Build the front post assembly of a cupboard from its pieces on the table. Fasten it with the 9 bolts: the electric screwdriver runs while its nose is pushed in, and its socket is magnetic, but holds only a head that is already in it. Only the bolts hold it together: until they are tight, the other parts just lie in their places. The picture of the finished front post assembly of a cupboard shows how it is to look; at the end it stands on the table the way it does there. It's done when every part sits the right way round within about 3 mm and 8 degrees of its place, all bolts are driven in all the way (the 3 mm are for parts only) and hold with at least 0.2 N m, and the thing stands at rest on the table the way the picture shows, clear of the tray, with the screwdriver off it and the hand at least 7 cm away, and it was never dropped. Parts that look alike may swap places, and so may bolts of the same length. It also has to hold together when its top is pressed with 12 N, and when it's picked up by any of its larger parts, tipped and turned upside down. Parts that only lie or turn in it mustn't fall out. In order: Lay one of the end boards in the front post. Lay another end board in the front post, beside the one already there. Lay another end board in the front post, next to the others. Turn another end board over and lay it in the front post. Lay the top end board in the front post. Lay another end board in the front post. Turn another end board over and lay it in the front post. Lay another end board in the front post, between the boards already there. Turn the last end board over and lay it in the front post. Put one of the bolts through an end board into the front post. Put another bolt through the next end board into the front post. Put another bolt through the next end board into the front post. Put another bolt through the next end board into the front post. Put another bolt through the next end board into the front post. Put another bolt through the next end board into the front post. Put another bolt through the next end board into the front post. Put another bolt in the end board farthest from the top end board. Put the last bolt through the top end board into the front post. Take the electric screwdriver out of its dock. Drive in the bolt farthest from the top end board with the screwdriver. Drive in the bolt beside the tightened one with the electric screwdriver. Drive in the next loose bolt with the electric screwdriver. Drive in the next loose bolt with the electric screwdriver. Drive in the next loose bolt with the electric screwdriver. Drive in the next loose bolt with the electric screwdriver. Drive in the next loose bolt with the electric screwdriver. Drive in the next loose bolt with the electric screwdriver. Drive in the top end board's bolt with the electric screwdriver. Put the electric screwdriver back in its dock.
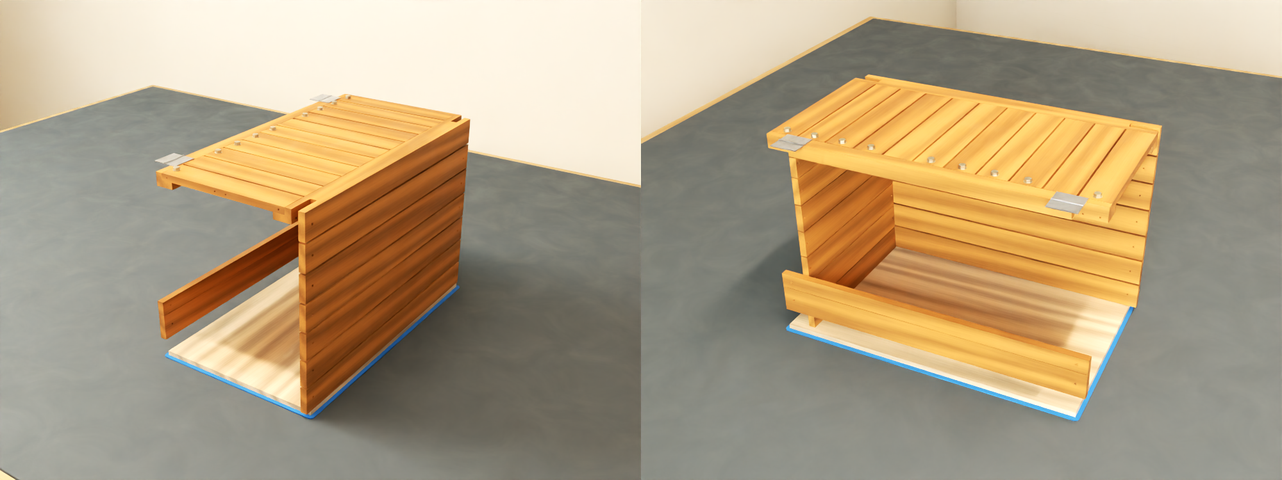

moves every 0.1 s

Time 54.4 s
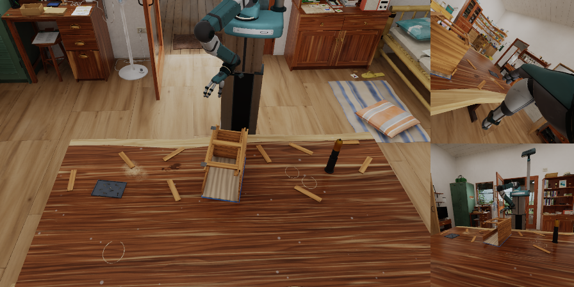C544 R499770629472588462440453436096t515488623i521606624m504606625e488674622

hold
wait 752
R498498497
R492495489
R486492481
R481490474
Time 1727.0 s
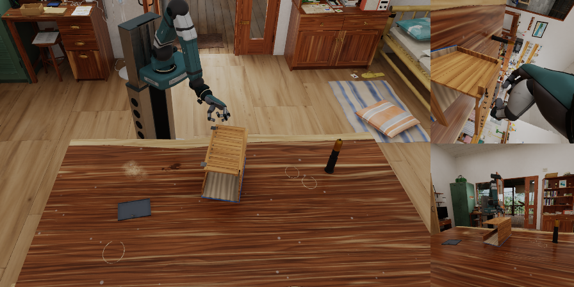C544 R505760559498547412600493494017t517524607i517569608m507543574e458651630

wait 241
Rt500501500
R500500500502501499500
R500499499505502498500i500499500
R499499499508503497500t500502499i500497499m500500499
R498500498510505496500t500501500i500498500m499500500
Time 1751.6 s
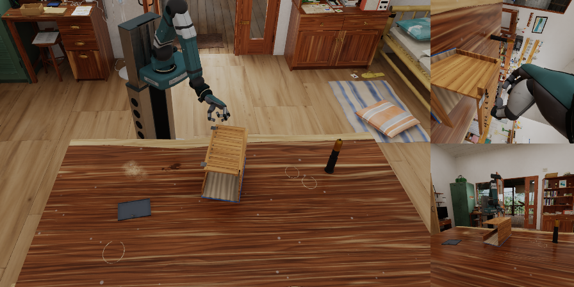C544 R505760559496554416599490489015t517526606i517568608m507543574e457650631

R498500497512506494500t500502499i500498499
R498499497514508494500t501505498i501495498m500500498
R498498497515508494500t501509497i502491496m500500497
R498498497514509494500t501512496i502488495m500500497
R497499497514509494500i501492497m500500497
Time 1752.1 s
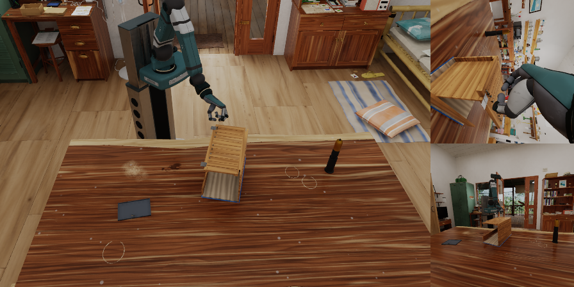C544 R504761558493574433594483471000t518536603i519557603m506543571e453648634

R497500496514509494500t500494503i499505504m500500503
R498499496513510494500t499492504m500500502
R498499496513510494500t500494503i499506503m500500502
R498499496513510495500t500499501m500500502
R498500496513510495500i500499500
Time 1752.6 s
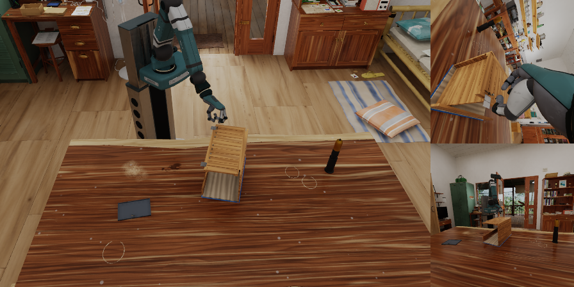C544 R502761557492589455585483451007t518531606i518563607m506543573e451647635

R498501496513511495500t500501500i500498500
R498500496512511495500t500505498i501494498m500501498
R497500496511511495500t501509496i502491496m500500497
R497500496510510496500t501512495i502490495m500500497
R498500497508508497500t500505499i500496499m500500497
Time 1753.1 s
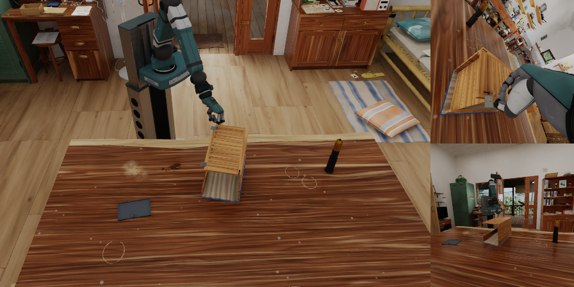C544 R501761556494597476572488432000t519541603i520553604m506543571e450647634

R499499498506506498500t499494504i498507504m500500502
R499499499504504498500m500500502
Rm500500502
R500500500500500500500m500500502
Rt500499500
hold
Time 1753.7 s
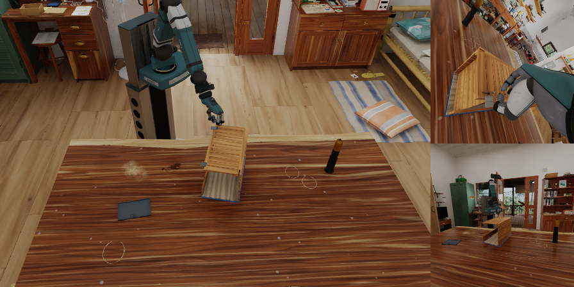C544 R501761556495598480569490428003t518533606i518561608m506543574e450647634

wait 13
R502503502
R505507506500498500500
R507510507
R506509506500498500500
R503509504
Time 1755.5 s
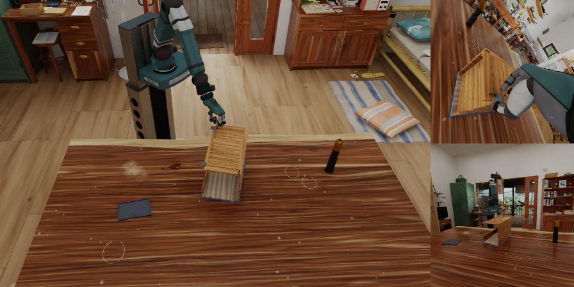C544 R503765558495598480570490430004t518533606i518561608m506543574e452648633

R502509502
R501509500
R501509500
R500507500
hold
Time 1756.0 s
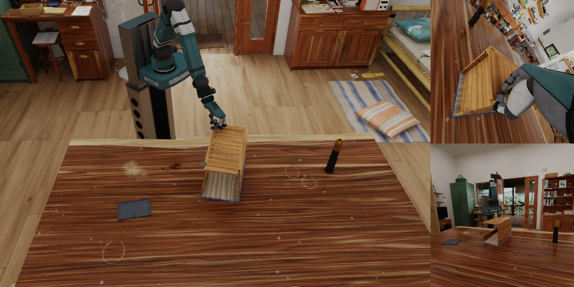C544 R504769558495598480571490430003t517534606i518561608m506543574e454650630

hold
hold
hold
hold
hold
Rt500499501
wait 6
Rt500498501
hold
hold
hold
Rt500503501i501495500
Rt500504500
Ri500495500
Ri500495500
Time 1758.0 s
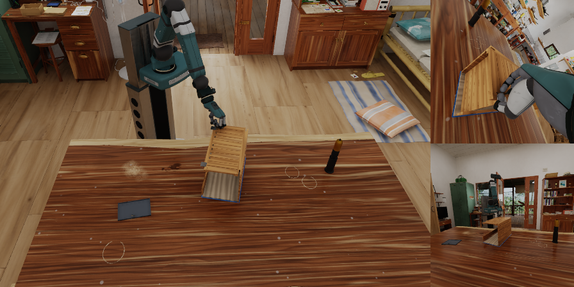C544 R504769559495598481571490430000t517537606i519556608m506543574e454650630

Rt500501500i500495499
Rt500502500
Ri500498500
Rt500504500
Rt500500499i500499500
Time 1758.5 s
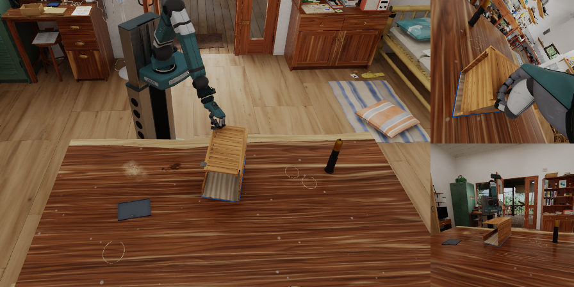C544 R504769559495598480571490430000t517539606i519552608m506543574e454650630

Rt500499500i500499499m500500499
Rm500500498
Rt500501500
Ri500499499m500500498
hold
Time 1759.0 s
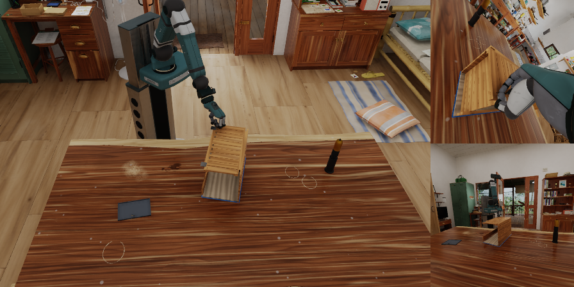C544 R504770559495598480571490430000t517538606i519552608m506543572e454650630

hold
hold
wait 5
Ri500498499
hold
hold
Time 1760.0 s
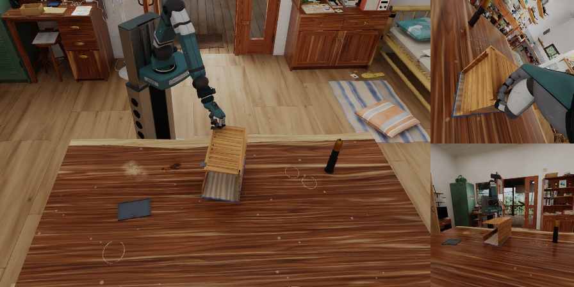C544 R504770559495598480571490430000t517538606i519552608m506543571e454650630

Rm500500499
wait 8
R500500500
R500499500
R500498500
R500497500m500500501
R500497500
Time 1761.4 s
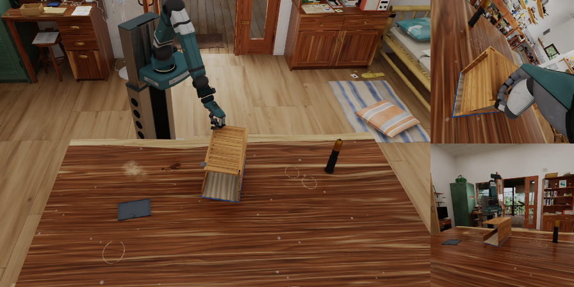C544 R504769559495598480571490430000t517538606i519552608m506543570e454650631

R500497500
R500495500i500499499
R500494500
R500494500
Rm500500501
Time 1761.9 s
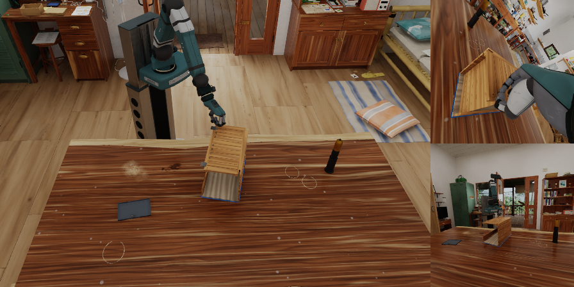C544 R504766559495598480571490430000t517538606i519552608m506543571e453649632

hold
hold
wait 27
R498500499
R492499499501503499500
R484499499502506498500
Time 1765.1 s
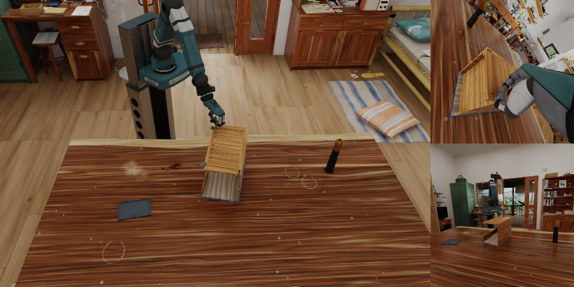C544 R503766558495598481569490429000t517538606i519552608m506543572e452648633

R476499499503509498500
R469500498504511497500
R463501500505513497500
R458503503505515496500
R455508504505516496500
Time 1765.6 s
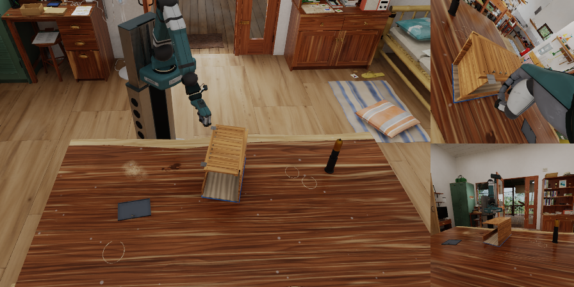C544 R486766560498599489552491415000t517538606i519552608m506543572e445645635

R457517503505515497500
R464530502504513497500
R473542502502509498500
R484548501501505499500
R493549500
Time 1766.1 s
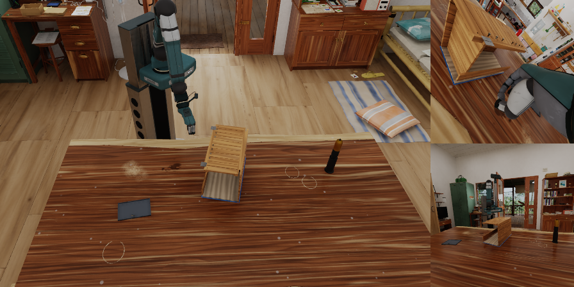C544 R471784562502600495533495406000t517539606i519552608m506543572e445652623

R498548499
R500547500
R500543500
R500538500
R500530499
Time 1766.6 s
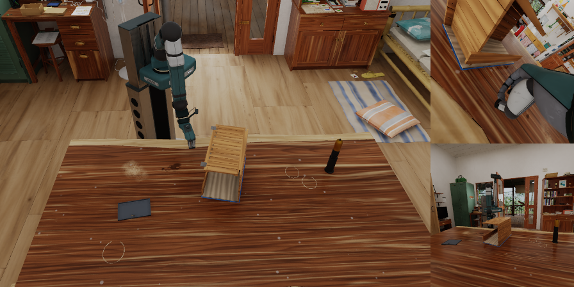C544 R470808562502600495533495406000t517539606i519552608m506543572e451670604

R500524499
R499517500
R499512501
R499508500
R500508501
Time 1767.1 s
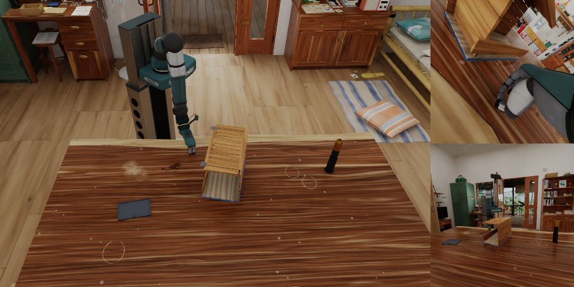C544 R470817562502600495533495406000t517539606i519552608m506543572e453678599

R500507500
R500507500
R500508500
R500507499
R500504499
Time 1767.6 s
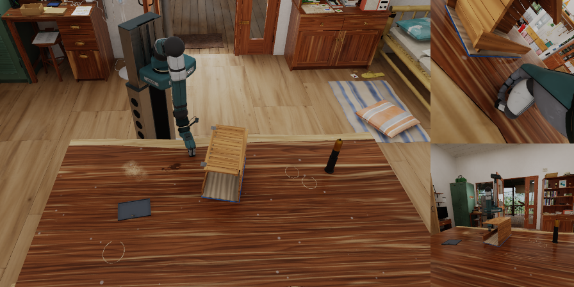C544 R470821562502600495533495406000t517539606i519552608m506543572e454682596

hold
Ri500499500
hold
hold
hold
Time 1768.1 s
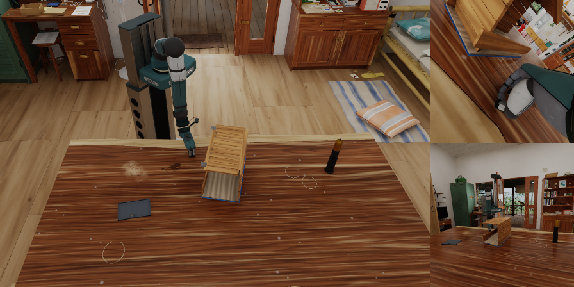C544 R470821561502600495533494406000t517539606i519552608m506543572e454682596

hold
Rt501500500
Rt500499500i500501500
Rt500497500i500503500
Rt500496500i500504500
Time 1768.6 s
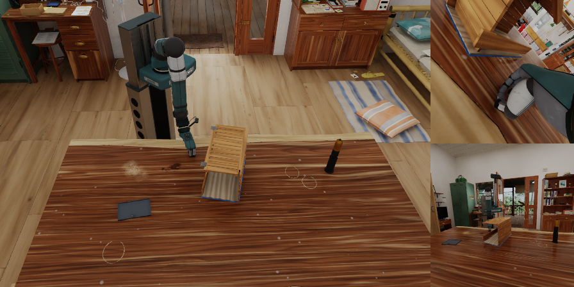C544 R470821562502600495533495406000t518538606i519553608m506543572e454682596

Rt500498500i499505500
Ri499504500
hold
hold
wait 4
R500498500
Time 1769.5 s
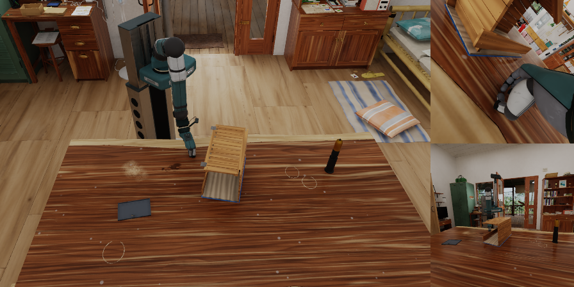C544 R470821562502600495533495406000t518536606i518558608m506543572e454682596

R500496500
R500492500m500500501
R501489500m500500502
R501490500
hold
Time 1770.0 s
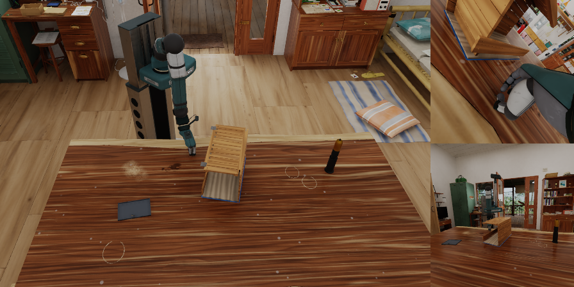C544 R470817562502600495533494406000t518535606i518558608m506543574e453678598

hold
hold
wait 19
R499499500
R497497499499502499500
R495495499498504497500i500499500
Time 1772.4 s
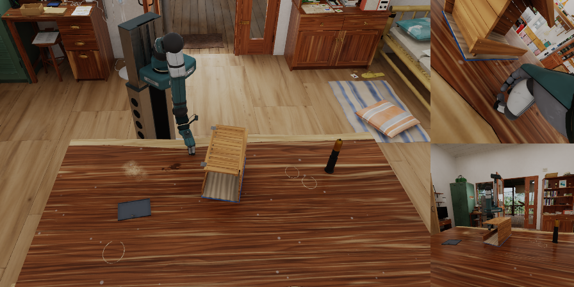C544 R470816561503600494531493405000t518535606i518558608m506543574e453678599

R494494499497506495500t500501500
R494493498497506495500
R494494499498505496500
R494496500498504497500
hold
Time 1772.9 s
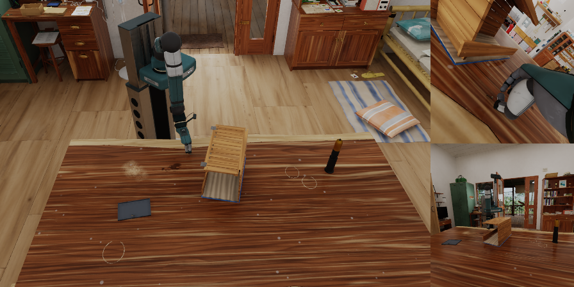C544 R467813561509599489522487403000t518536606i518557608m506543574e451677598

R499499500
hold
R500500500
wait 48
R501501500
R505504502500497501500
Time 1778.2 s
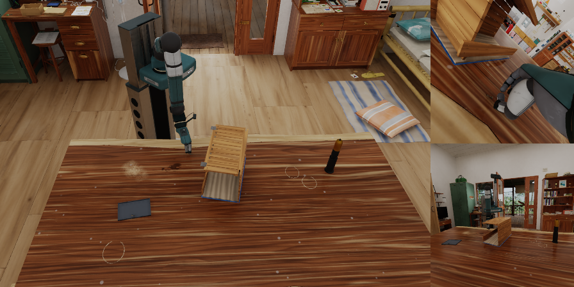C544 R467813561509599489522487403000t518536606i518557608m506543574e450677598

R509508504499495502500
R509510504499495502500
R506510503499496502500
R504509502500498501500
R502508501
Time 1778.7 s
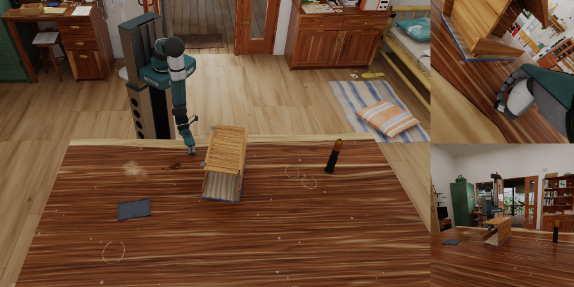C544 R470818562507599489529487405000t518536606i518557608m506543574e454681597

R501508500
R500508499
hold
R500502500
hold
hold
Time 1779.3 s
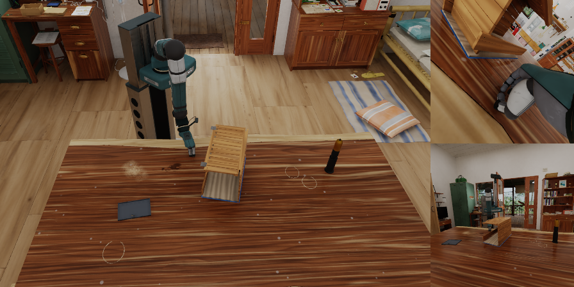C544 R471821562507599489529487405000t518537606i518557608m506543574e454684595

R500500500
Rt500499501
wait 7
Rt500502501i501496500
Rt500503500i501495500
R501501500t500504500i501495500
R501501499t500504500i500496500
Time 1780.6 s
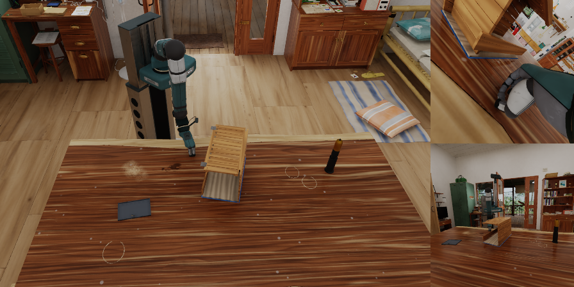C544 R471821562507599489529487405000t518540606i519553608m506543574e455684595

Rt500503500i500498500
Rt500500499i500498499
Rt500500498i500498498m500500498
Rm500500497
Rm500500497
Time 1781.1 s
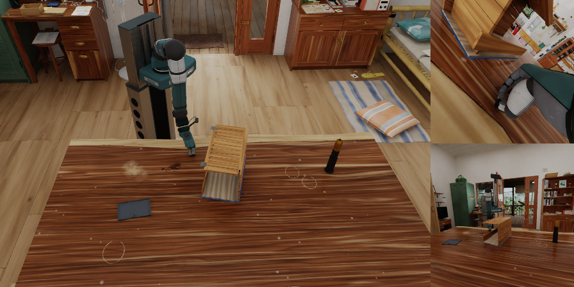C544 R471821562507599489529487405000t517539606i519552608m506543572e455684595

Rm500500497
hold
Rm500501498
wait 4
Rt500501500
R499499500i500500499
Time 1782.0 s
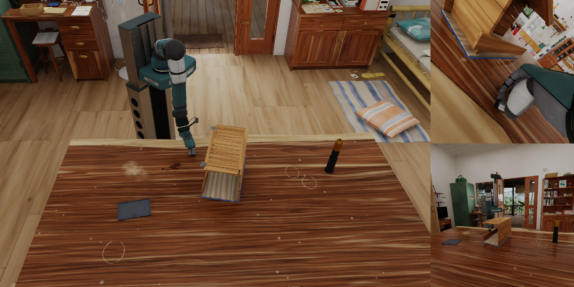C544 R471821562507599489529487405000t517539606i519552608m506544568e455684595

R499497500m500499501
R500495500
R501494500t500500501i500499500m500500502
R501493500
R500494500
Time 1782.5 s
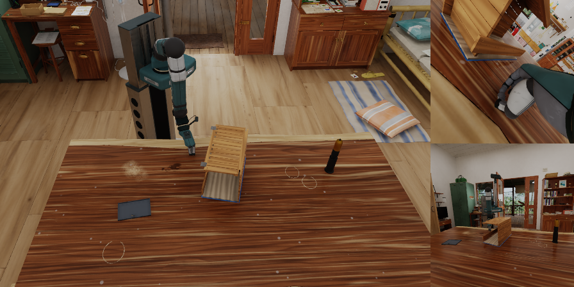C544 R471818562507599489529487405000t517539606i519552608m506544570e454682596

R500497500m500500501
hold
Rt500501499m500500501
hold
hold
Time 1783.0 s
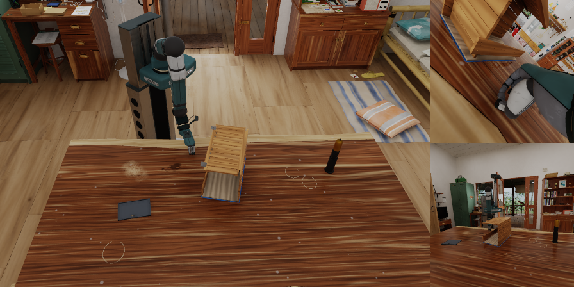C544 R471818562507599489529487405000t517539606i519552608m507544571e454681597

hold
hold
Rm500500501
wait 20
R500496500
R501488499
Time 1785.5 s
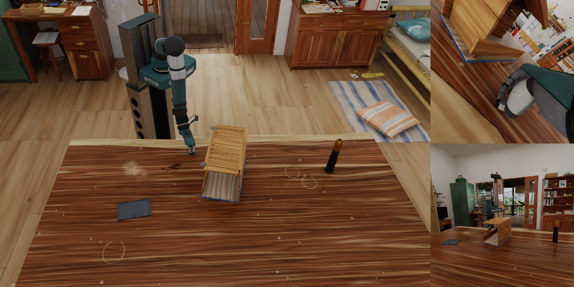C544 R471816562507599489529487405000t517539606i519552608m507544572e454681597

R502479499499498501500
R504470500497496502500
R507462499496494503500
R509456499495491505500
R510453499494490506500
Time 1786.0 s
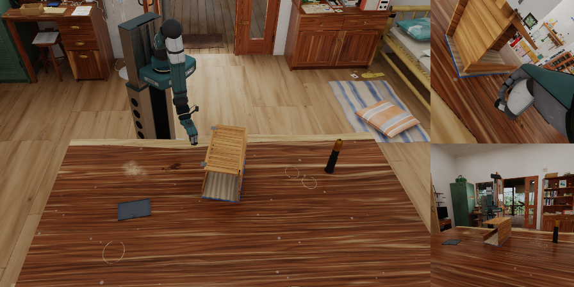C544 R474797561503598482540483410000t517539606i519552608m507544572e452666608

R511451499494490506500
R511451499493490506500
R511450499492489506500
R512452500492489507500
R513461500491488508500
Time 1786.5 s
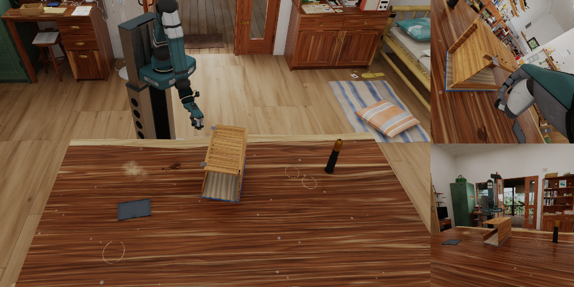C544 R479771560495595468560477423000t517539606i519552608m507544572e446648629

R514472500491487508500
R516481500490487508500
R516486500489487508500
R515491501489488508500
R515495502489488508500
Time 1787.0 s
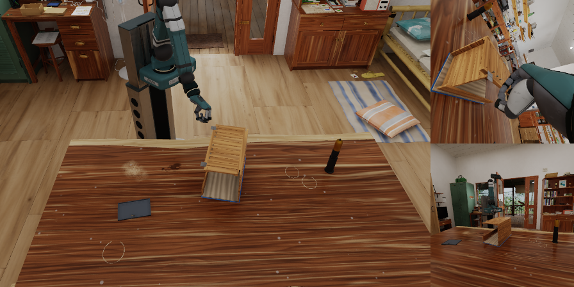C544 R487762559491586449580476444000t517539606i519552608m507544572e446645636

R516498502489488508500
R516500501489488508500
R516501501488488508500
R516502501488489508500
R516502502488489508500
